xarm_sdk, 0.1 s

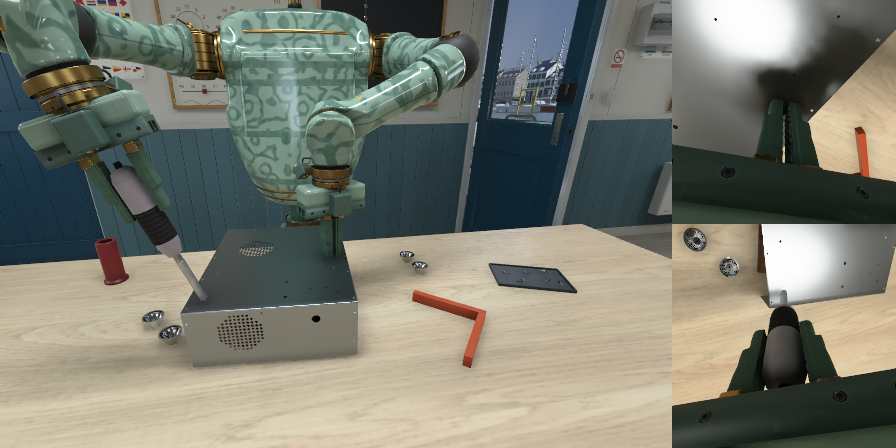R 581 -214 253, -6 30 -95, -12 95 30, 31. L 462 31 120, 0 0 -100, -32 95 0, 5. Base. Camera 981 -32 364, -93 13 -35, 14 99 -1
right.set_servo_cartesian([581.3, -214.3, 253.1, 162.4, -1.4, -172.3])
right.set_gripper_position(237)
left.set_servo_cartesian([461.5, 31.1, 119.8, -179.7, 0.1, -161.1])
left.set_gripper_position(35)
base.move(0.0, 0.0, 0.0)

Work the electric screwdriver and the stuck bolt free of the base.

right.set_servo_cartesian([581.9, -214.5, 249.7, 162.6, -2.1, -172.1])
right.set_gripper_position(164)
left.set_servo_cartesian([461.5, 32.5, 109.4, -179.8, 0.0, -161.1])
left.set_gripper_position(25)
